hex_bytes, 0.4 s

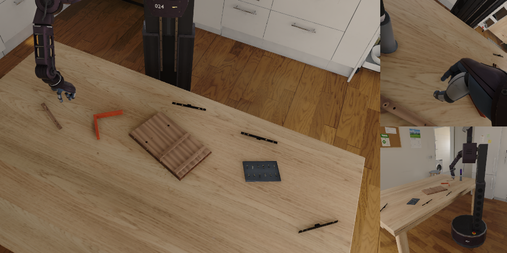R -496 1145 1030, -23 95 -20, 76 30 58, 15, tips 13 20 105, 13 59 105, 5 37 62, -8 34 55, -18 33 50. Base. Camera 1208, 4 79 62, 100 -6 0

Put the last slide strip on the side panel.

7F276F82C8BE8B7D83CE7800800800800800800800800800800800800800800800800800800
